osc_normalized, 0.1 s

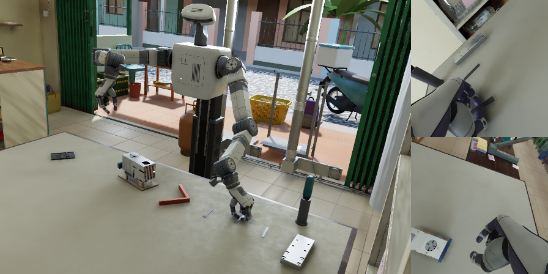R 582 -133 313, -23 26 -94, 89 -34 -31, 10, tips 15 29 125, 16 65 125, 6 44 74, -10 40 66, -21 39 59. L 577 552 -6, 0 3 -100, -13 -99 -3, 0, tips 18 -37 105, 19 -58 106, 6 -45 64, -10 -42 57, -22 -41 52. Base. Camera 1751 986 778, -83 -44 -34, -49 86 9

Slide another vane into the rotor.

[0.000, 0.000, 0.000, 0.000, 0.000, 0.000, 0.79, 0.000, 0.000, 0.000, 0.000, 0.000, 0.000, 0.000, 0.000, 0.000, 0.000, 0.000, 0.000, 0.000, 0.000, 0.000, 0.000, 0.000, 0.000, 0.000, 0.000, 0.000, 0.99, 0.000, 0.000, 0.000, 0.000, 0.000, 0.000, 0.000, 0.000, 0.000, 0.000, 0.000, 0.000, 0.000, 0.000, 0.000, 0.000, 0.000, 0.000]
